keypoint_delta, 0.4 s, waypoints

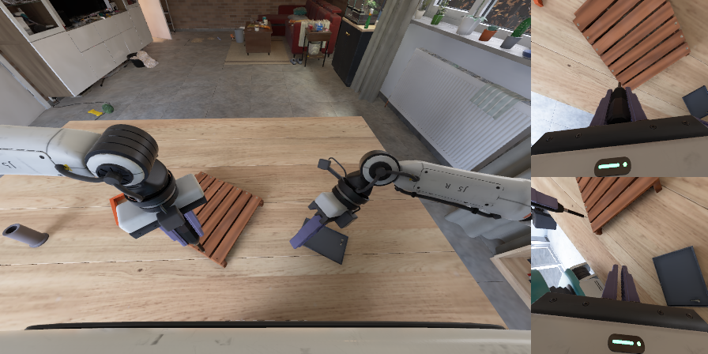R 84 461 167, -52 81 -26, 70 58 41, 8. L -178 415 166, 0 100 0, 82 0 57, 29. Base. Head 0 50. Camera 580, 0 77 64, 100 0 0

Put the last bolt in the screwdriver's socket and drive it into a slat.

R531481496560547554584528523 L500499500476500484524500517
